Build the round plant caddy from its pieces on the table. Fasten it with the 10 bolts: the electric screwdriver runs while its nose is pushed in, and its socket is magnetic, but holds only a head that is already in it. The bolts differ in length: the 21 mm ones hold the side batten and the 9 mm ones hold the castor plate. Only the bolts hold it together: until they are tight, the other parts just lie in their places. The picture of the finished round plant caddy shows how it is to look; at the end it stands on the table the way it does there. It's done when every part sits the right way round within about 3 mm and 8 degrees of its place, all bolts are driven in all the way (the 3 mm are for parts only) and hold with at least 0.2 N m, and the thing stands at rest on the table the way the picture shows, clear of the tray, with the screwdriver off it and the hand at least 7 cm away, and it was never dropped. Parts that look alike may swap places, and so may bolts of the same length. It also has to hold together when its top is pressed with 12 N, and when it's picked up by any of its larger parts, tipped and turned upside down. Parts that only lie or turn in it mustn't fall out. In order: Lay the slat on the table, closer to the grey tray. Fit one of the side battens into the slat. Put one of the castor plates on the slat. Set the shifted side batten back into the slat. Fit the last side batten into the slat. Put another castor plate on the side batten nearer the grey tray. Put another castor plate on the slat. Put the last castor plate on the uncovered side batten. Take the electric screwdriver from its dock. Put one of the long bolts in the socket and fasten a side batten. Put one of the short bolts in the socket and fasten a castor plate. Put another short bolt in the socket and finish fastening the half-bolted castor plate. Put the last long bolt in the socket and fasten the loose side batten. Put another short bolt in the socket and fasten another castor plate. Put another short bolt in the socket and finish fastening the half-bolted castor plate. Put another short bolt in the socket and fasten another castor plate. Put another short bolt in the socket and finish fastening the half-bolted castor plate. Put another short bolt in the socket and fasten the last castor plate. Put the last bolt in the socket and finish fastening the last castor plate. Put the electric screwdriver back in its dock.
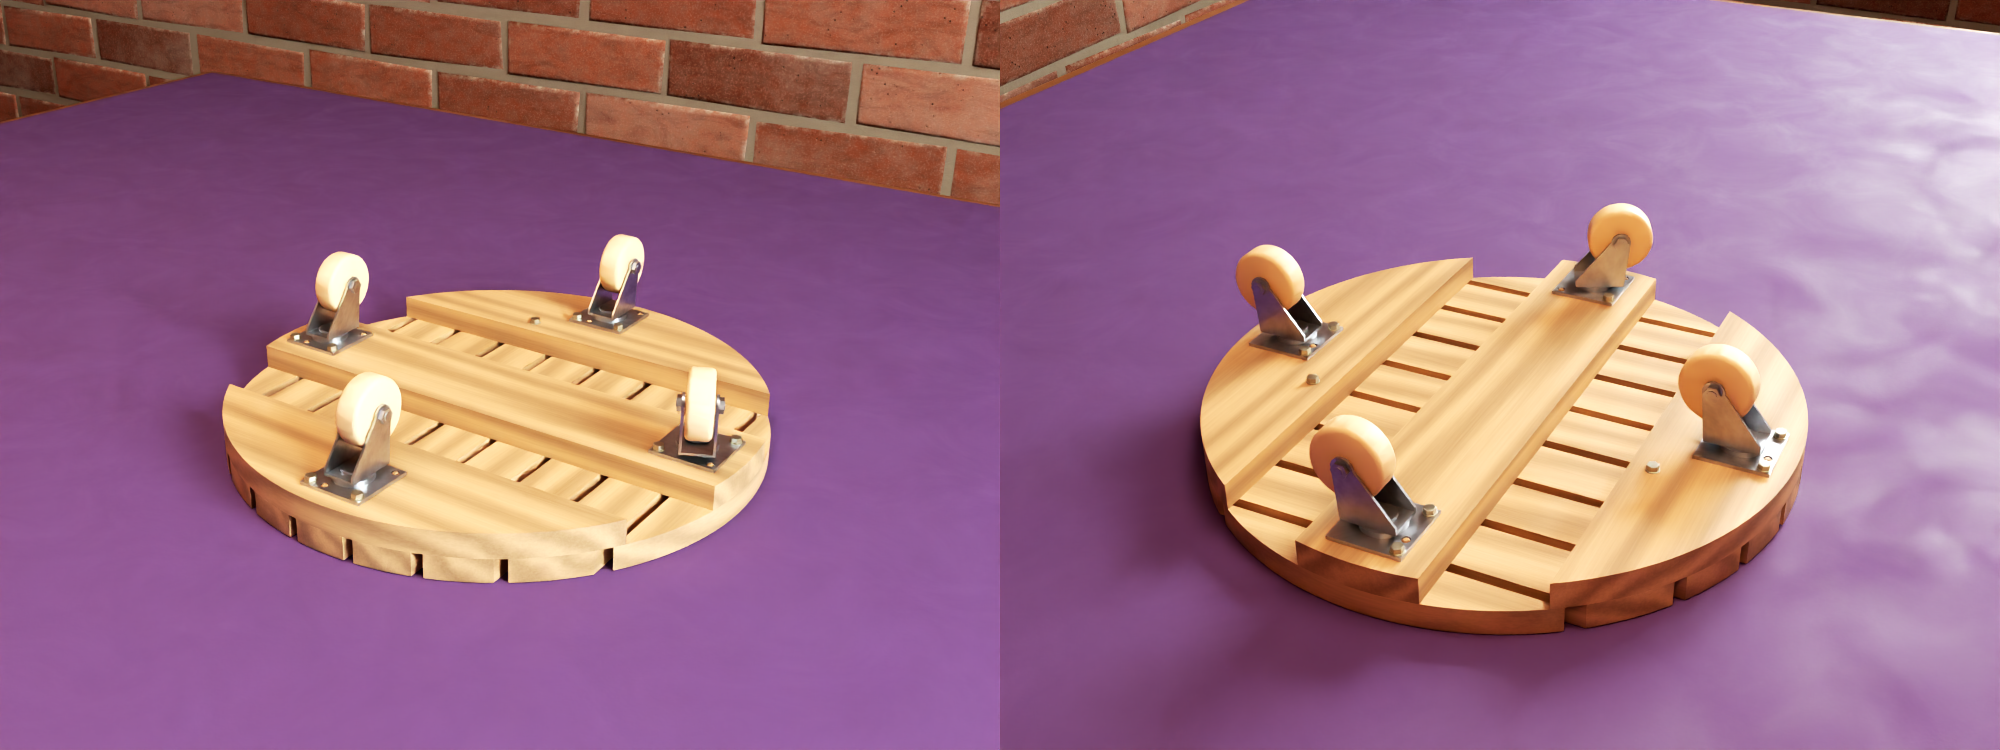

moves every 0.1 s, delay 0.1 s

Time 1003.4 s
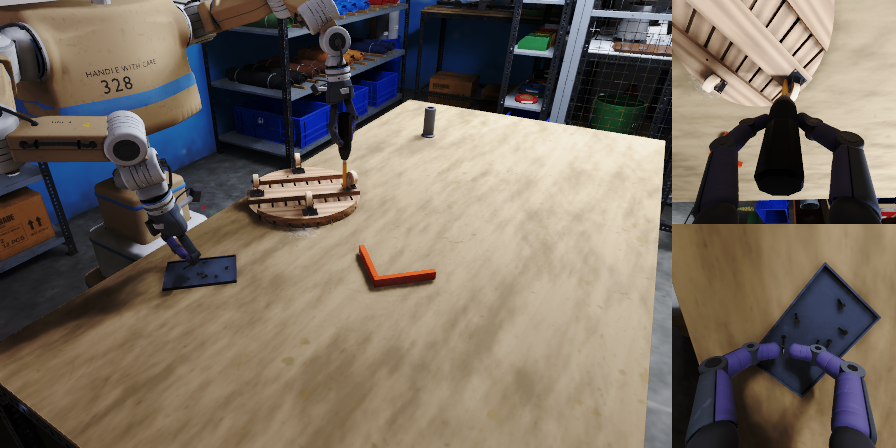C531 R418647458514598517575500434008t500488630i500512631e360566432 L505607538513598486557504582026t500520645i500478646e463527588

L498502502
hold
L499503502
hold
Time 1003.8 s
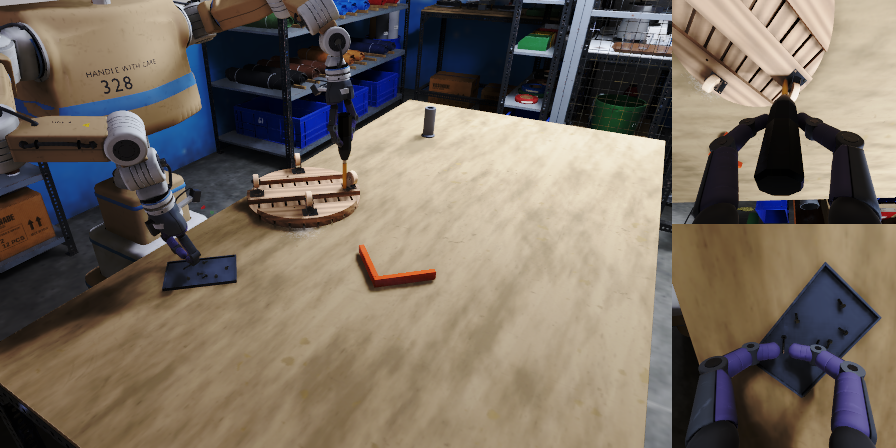C531 R418647458514598517575500434008t500488630i500512631e360566432 L504607538514598487557504582026t500520645i500478646e463527588

L498502502
hold
L498503502
hold
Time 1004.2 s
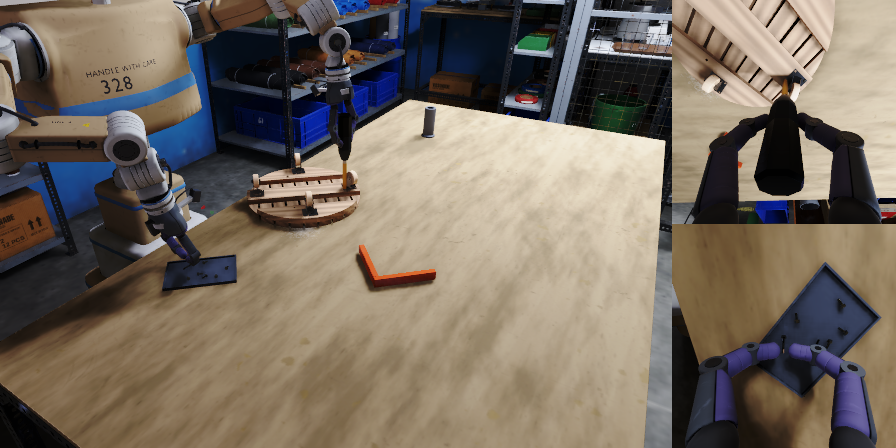C531 R418647458514598517575500434008t500488630i500512631e360566432 L505607538514598487557504582026t500520645i500478646e463528588

hold
hold
hold
hold
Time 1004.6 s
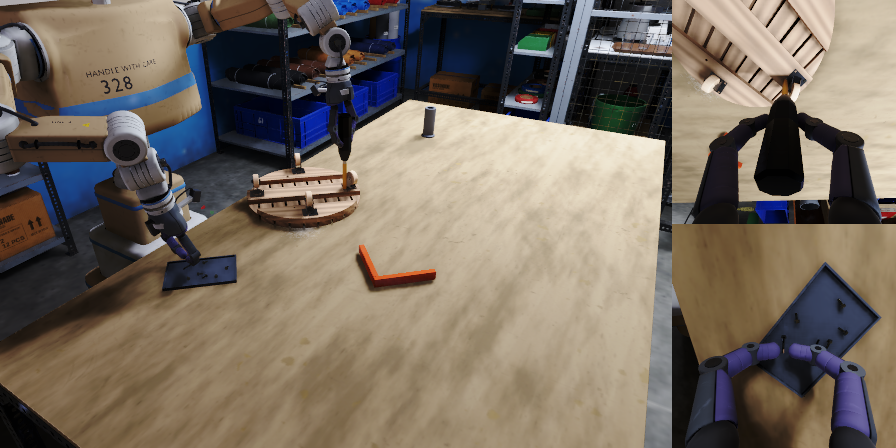C531 R418647458514598517575500434008t500488630i500512631e360566432 L504608538513598487557504582026t500520645i500478646e464528588

hold
R499499501 L498503502
R500502502
R500505502
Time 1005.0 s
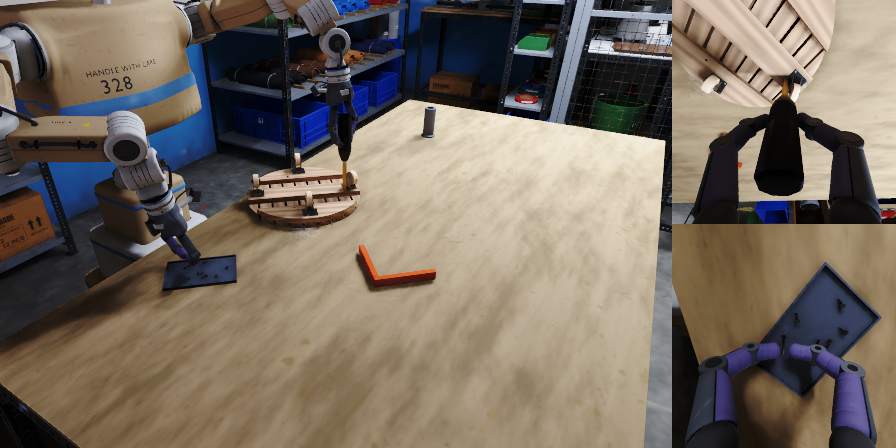C531 R418647458514598517575500434008t500488630i500512631e360566432 L504608538513598487557504582026t500520644i500478646e464528588

R499507501
R499507501500501500500
R500506501
R500504501 L499503502
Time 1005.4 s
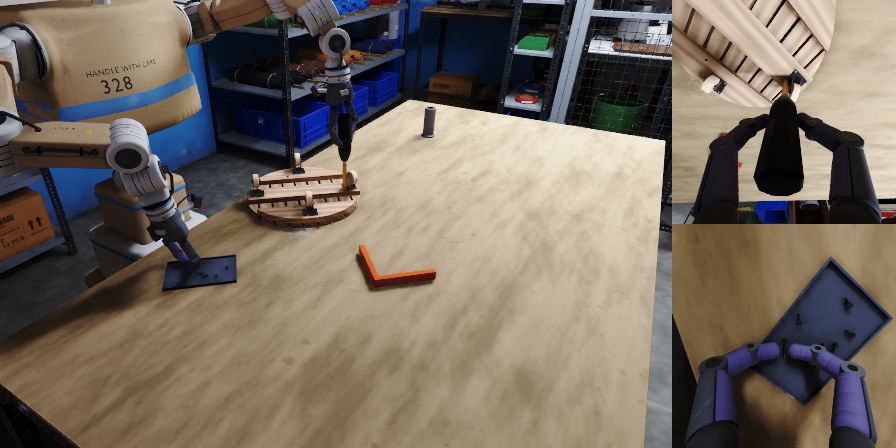C531 R418651459514598517575501433008t500488630i500512631e360568432 L504608538514598487557504582026t500520644i500478646e464528588

R499502501
Re502497500
hold
Rt500499500
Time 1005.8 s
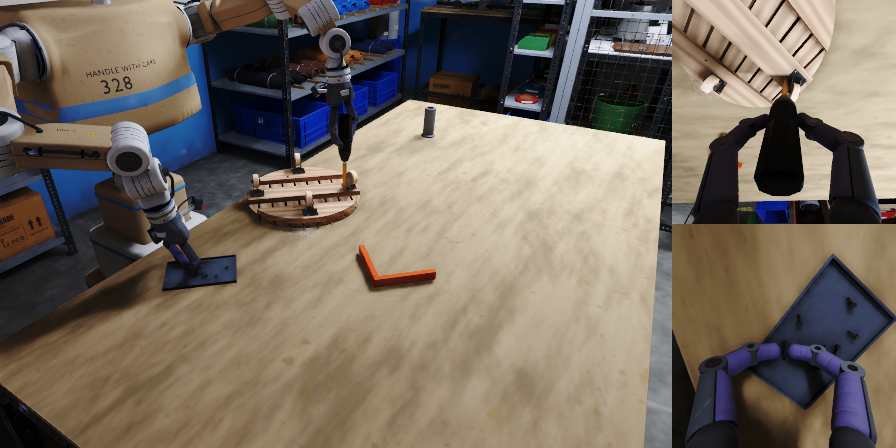C531 R418652459514598517575500434007t500488630i500512631e360568432 L505608538513598486557504582026t500520644i500478646e464528587

hold
hold
hold
hold
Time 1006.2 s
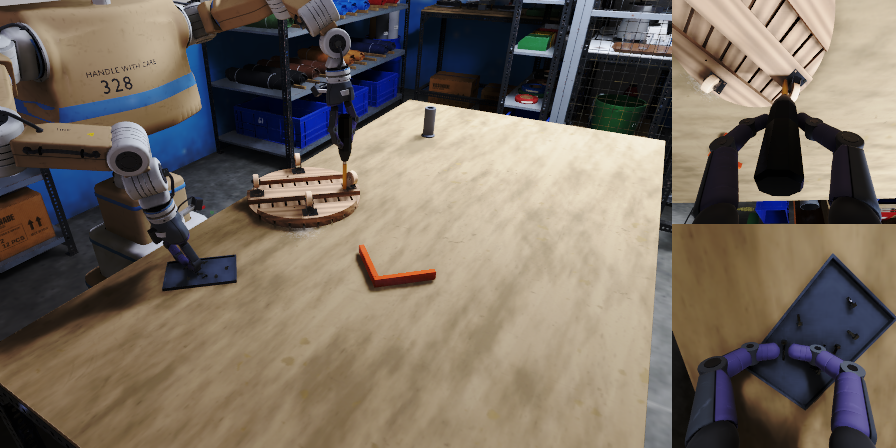C531 R418652459514598517575500433008t500487630i500512630e360568432 L505608538513598486557504582026t500520644i500478646e464528587

Rt500500501
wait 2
R499500501t500499501
Rt500504500i500495500
hold
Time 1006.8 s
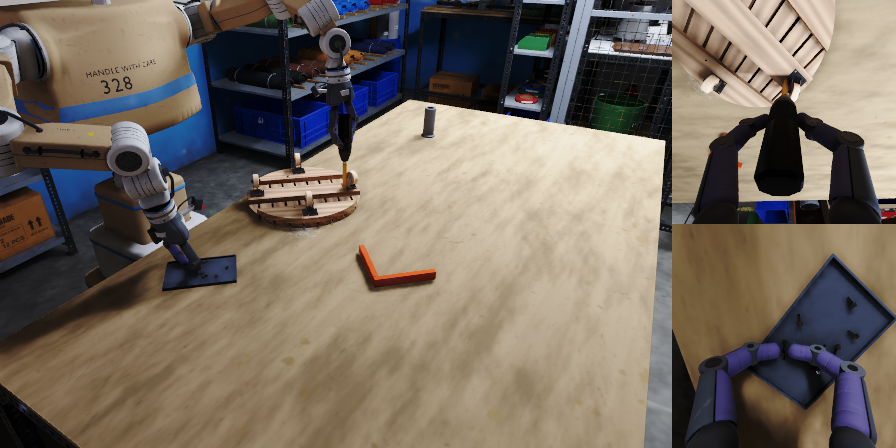C531 R418652459514598517575500433008t500488630i500512631e360568432 L505608538513598486557504582026t500520644i500478646e464528587

Rt500504500i500495500
Rt500503500i500495500
R500498501t500503501
R499496501t500501499i500496498
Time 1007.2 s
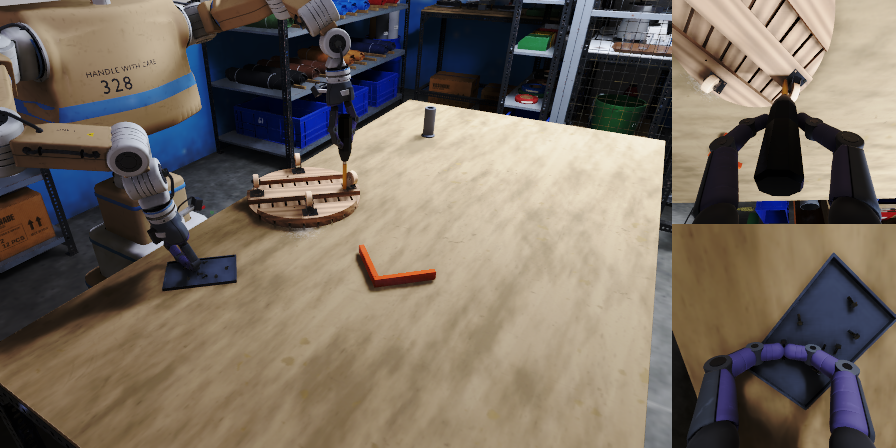C531 R418652459514598517575500433000t500492629i500507630e360568432 L505608538513598486557504582026t500520644i500478646e464528587

R499494501t500501498i500496497
R500493501t500504497i500493496
R500492501
Rt500505498i500492496
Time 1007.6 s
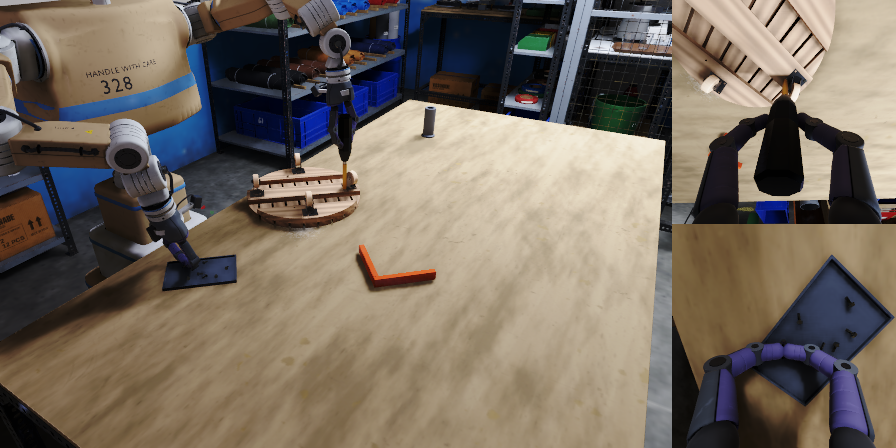C531 R418650458514598517575500434000t500492629i500506630e360567432 L505608538513598486557504582026t500520644i500478646e464528587

Rt500505497i500491495
Rt500506496i500491494
Ri500490494
Rt500507496i500489493
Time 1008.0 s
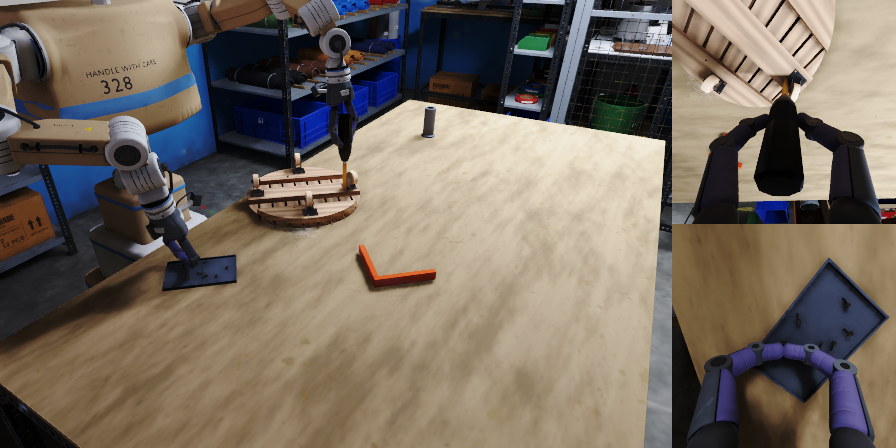C531 R418649458514598517575500433000t500493630i500506631e360566432 L505608538513598486557504582026t500520644i500478646e464528587

Rt500506496i500490494
Rt500504498i500494497
Rt500503498i500495497
hold
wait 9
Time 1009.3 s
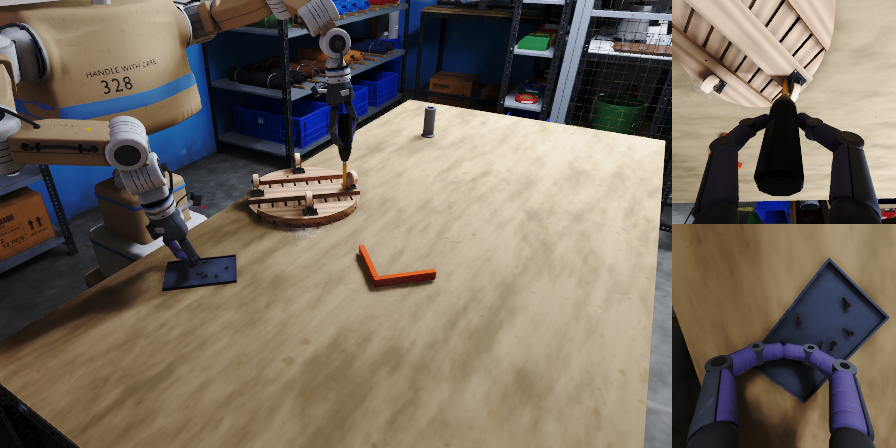C531 R418649459514598517575500433000t500493630i500505630e360566432 L505608538513598486557504582026t500520644i500478646e464528587

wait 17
Ri500495497
hold
hold
hold
hold
hold
hold
hold
hold
hold
hold
L498502502
L498500502t500469485
L498498502
L498497502
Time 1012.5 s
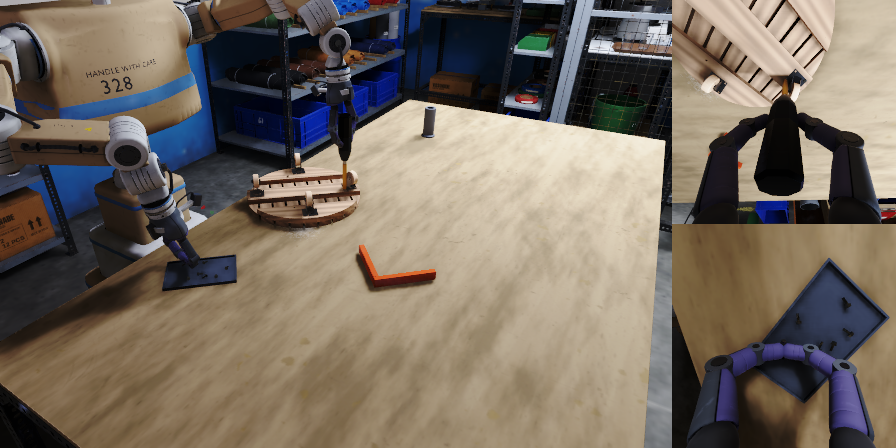C531 R418649459514598517575501433000t500493630i500505630e360566432 L505608538513598487557504582026t500520645i500478646e464528587

L498497502i500546471
L498496502
L498494502t500469484
L499492502
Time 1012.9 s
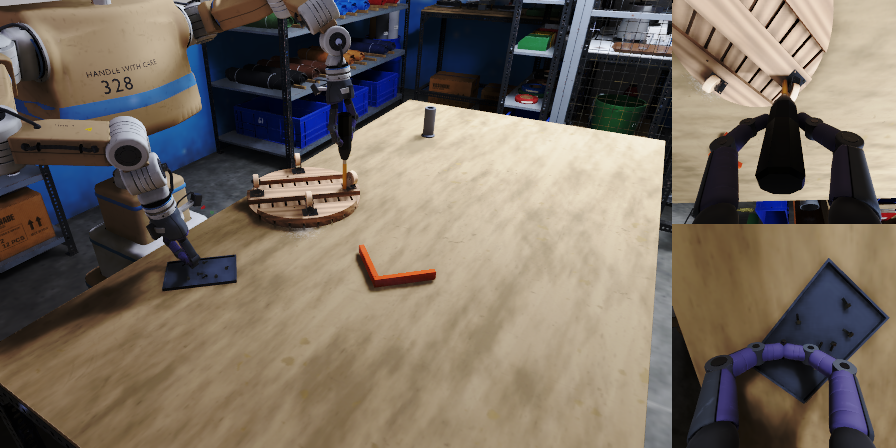C531 R418649459514598517575501433000t500493630i500505630e360566432 L504607538513598487557503582026t500521645i500479646e463527588

L498489501
L498487501
L498485501
L498486502
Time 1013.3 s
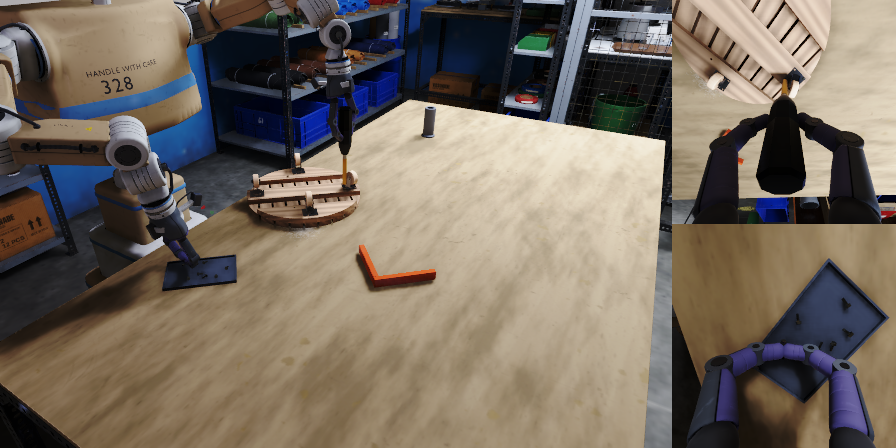C531 R418649459514598517575500433000t500493630i500505630e360566432 L505603538513598487557504582026t500521645i500479646e463525587

L498487502
hold
hold
hold
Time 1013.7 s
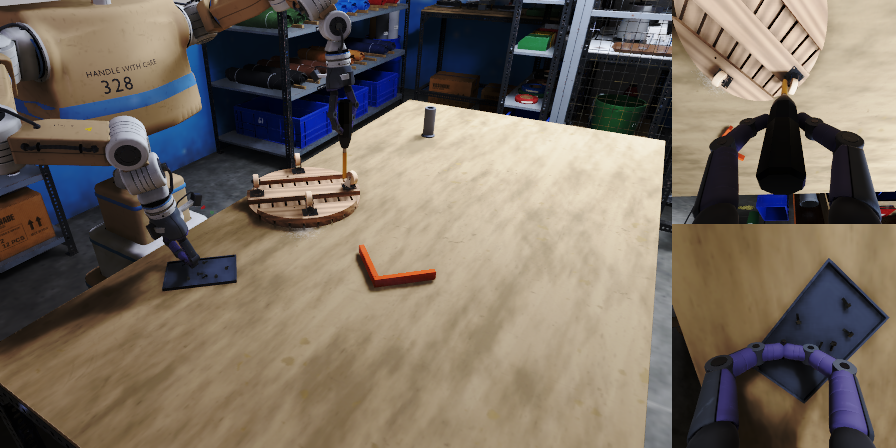C531 R418649459514598517575500433000t500493630i500505630e360566432 L504599538513598486557504582026t500521645i500479646e462523587

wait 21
R499498501 L498497501
R499496501501499500500 L497496499499500500500
R500494500501498499500 L494494497498499502500
R502493499501497497500 L489493493496498504500
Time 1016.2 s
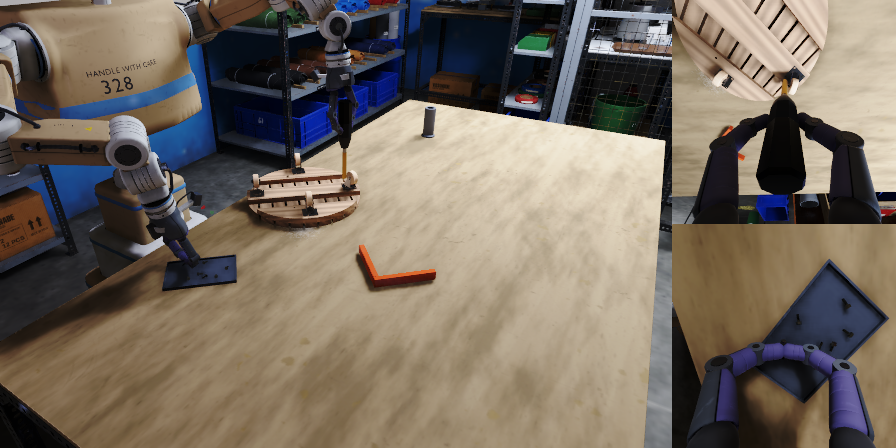C531 R418649459514597518575501434000t500493630i500505630e360566432 L504599537513598486557504582026t500521645i500479646e462523587

R503491498503495495500 L483492488494498505500
R504490498505493494500 L477492484492497507500
R505489498506491493500 L473492481489496509500
R507491497507490492500 L470495479487495511500i500545472
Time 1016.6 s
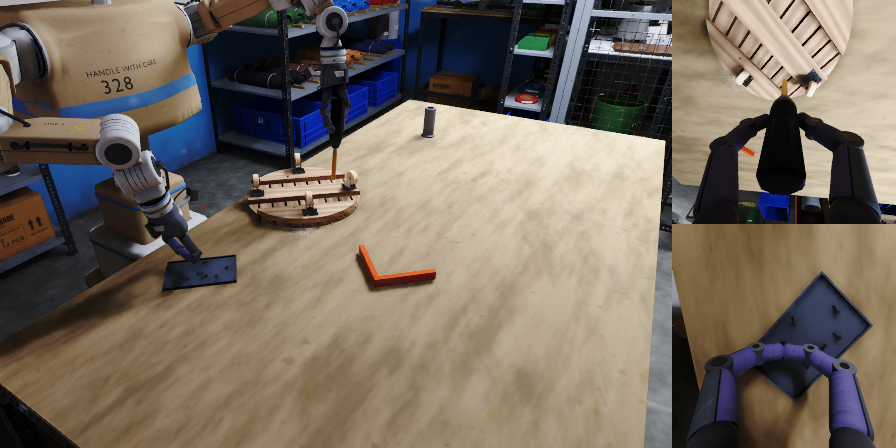C531 R420646458519595523580499440000t500493630i500505630e357565430 L498596532506597478553515583026t500521645i500479646e462523589

R508493497508489491500 L469497478487495511500
R508495496509489490500 L468500477487496512500
R507497496509490491500 L466503476486496512500e510520514
R505498497507492493500 L466506475486495512500
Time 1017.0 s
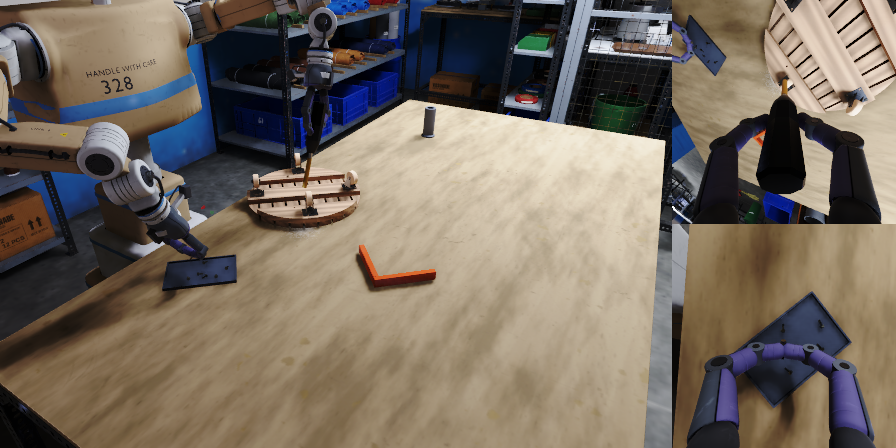C531 R424643457526589538588494453000t500493630i500505630e354565429 L485596521493592460543539582026t500521645i500479646e466528596

R504499499505494494500 L465508474486495512500
R502501499504496496500 L464511474486495512500
R501500500503498498500 L463512474486495512500
R500499501501499499500 L462515474486495512500
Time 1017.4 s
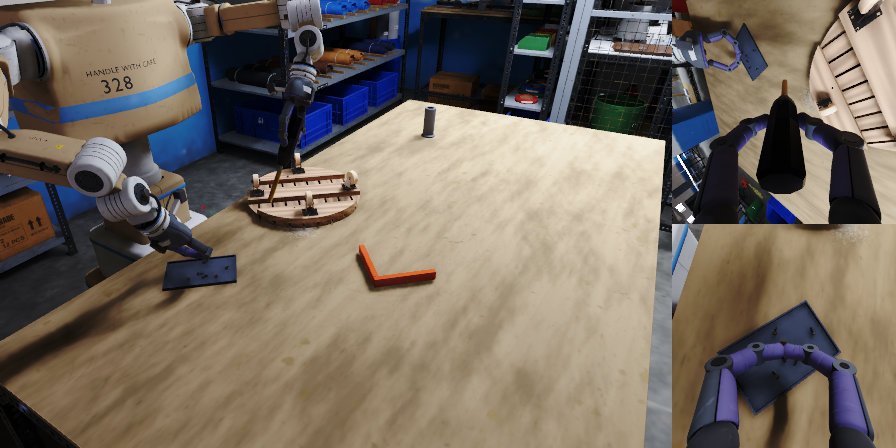C531 R427643456529583548592490461000t500493630i500505630e354566429 L470600508483580442529560575026t500521645i500479646e470540601

L463516474486496511500
L467515475488496509500e497533495
L471516476491497508500
L477516479493498506500
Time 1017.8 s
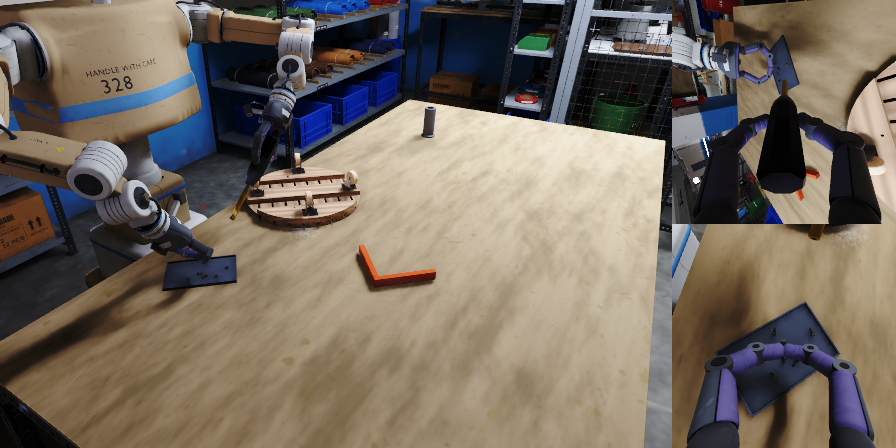C531 R427643456529582549592490462000t500493630i500505630e355566429 L455607496476564427513576563026t500521645i500479646e470556601

L483515483495498504500
L489511488497499502500
L493507492
L495504495499500500500
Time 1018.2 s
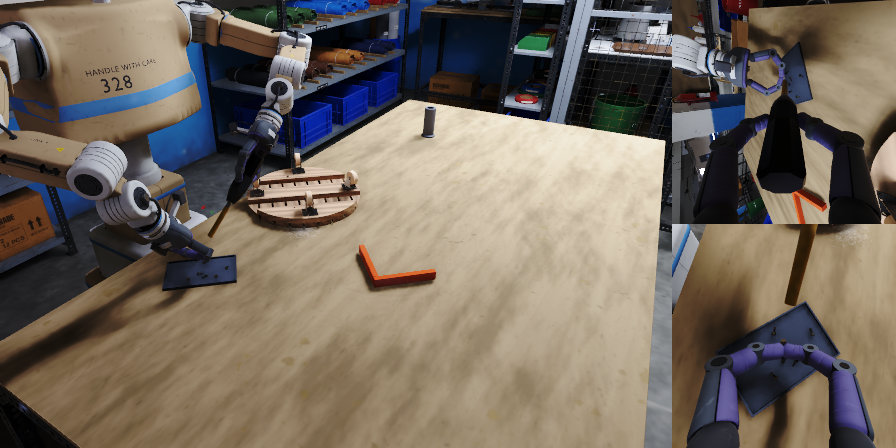C531 R427643456529582549592490462000t500493630i500505630e355566430 L447613488474557422506581558026t500521645i500479646e468564596

L496502497
hold
hold
hold
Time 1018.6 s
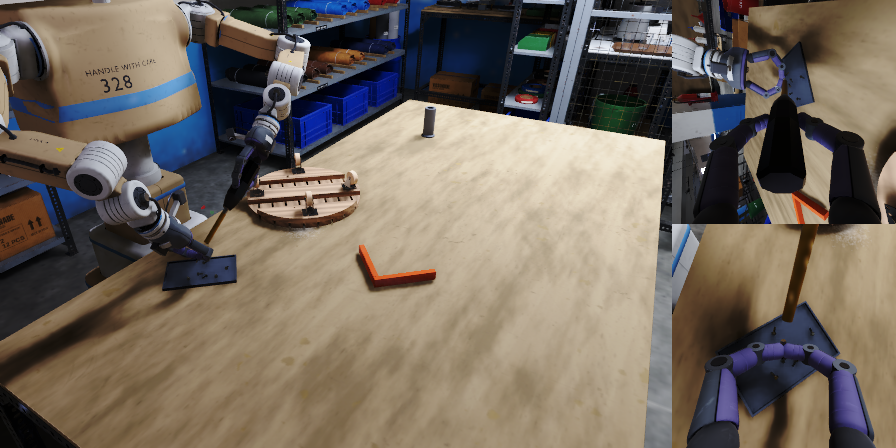C531 R427643456529582549592490462000t500493630i500505630e355566430 L446615485474557422506582557026t500521645i500479646e467566594

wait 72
L498500499
L496501495
Rt500502499 L495502493500499501500
L496502494
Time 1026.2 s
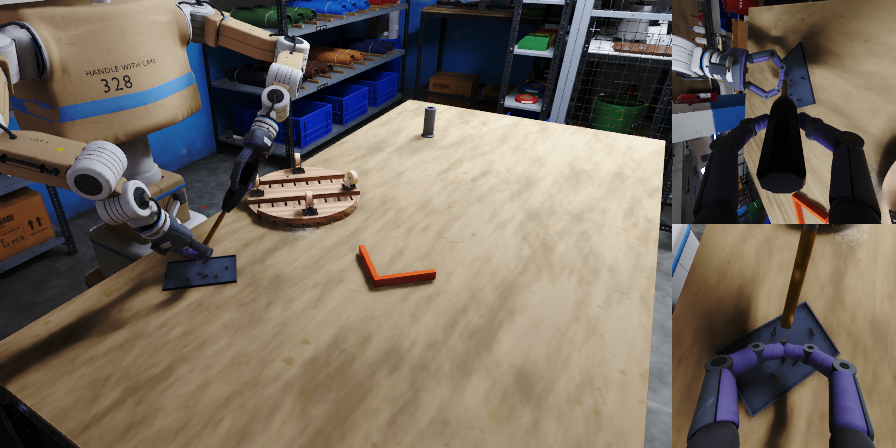C531 R427643456529582549592490462000t500493630i500505630e355566430 L445616484474557422506582557026t500521645i500479646e466566593

L497501496
R499497501 L498501498
L499500500
R499498502 L499499500
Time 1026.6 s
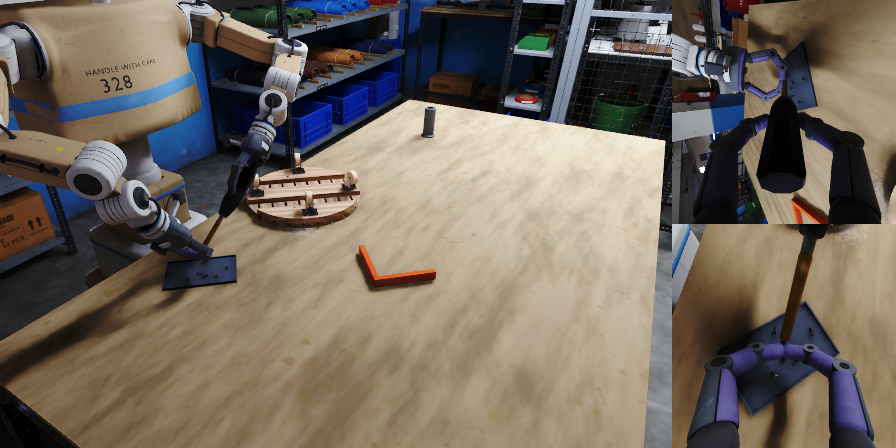C531 R427643455529582549592490462000t500493630i500505630e355566430 L444618481474557422505582558026t500521645i500479646e465568590

L498499499
L498499499
L498499500
L498498502
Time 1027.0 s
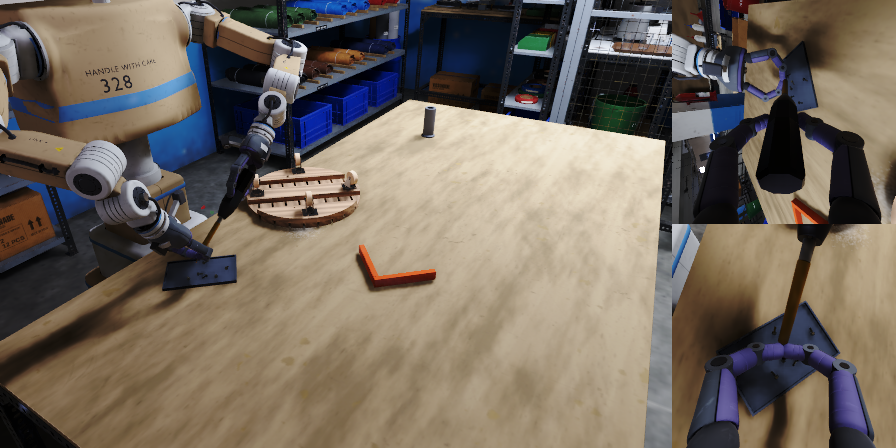C531 R427643455529582549592490462000t500493630i500505630e355566429 L444618481474557422505582558026t500521645i500479646e464568589

R499498502501503502500
R499498502502507505500 L498498502
R499498502503509506500
R498499502503509505500 L499498501
